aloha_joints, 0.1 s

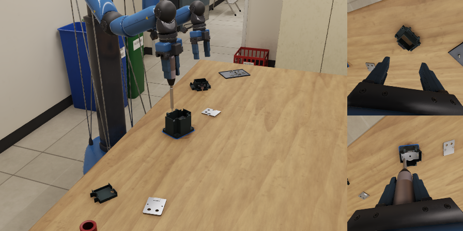R joints -7 40 72 1 -107 -3, 669 -137 255, 9 3 -100, -18 98 2, 36. L joints 13 -12 128 6 -104 -4, 390 266 168, 24 -5 -97, -11 99 -8, 70. Torso joints 737. Base. Camera 1672 -907 737, -70 54 -46, 62 79 -2
[0.229, -0.203, 2.234, 0.106, -1.812, -0.071, 0.75, -0.122, 0.705, 1.265, 0.026, -1.863, -0.051, 0.38, 0.737, 0.000, 0.000, 0.000]

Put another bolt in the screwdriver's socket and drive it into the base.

[0.220, -0.228, 2.264, 0.064, -1.786, -0.182, 0.75, -0.125, 0.719, 1.222, -0.007, -1.834, -0.064, 0.28, 0.737, 0.000, 0.000, 0.000]
